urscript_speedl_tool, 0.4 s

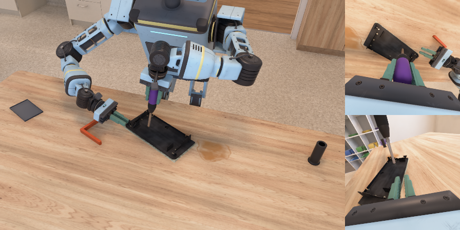R -195 859 963, 86 28 -42, -43 -1 -90, 12. L -65 707 929, -15 99 8, -94 -17 30, 34. Base. Camera 942, 1 65 76, 100 -1 0

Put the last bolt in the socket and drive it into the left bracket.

speedl(in_tool([0.026, -0.063, 0.089, 0.64, -0.57, -0.41]), a=5) # right
rq_move(251) # right
speedl(in_tool([-0.080, -0.209, -0.001, 0.28, 0.04, -0.01]), a=5) # left
rq_move(196) # left
set_base([0.000, 0.000, 0.000])
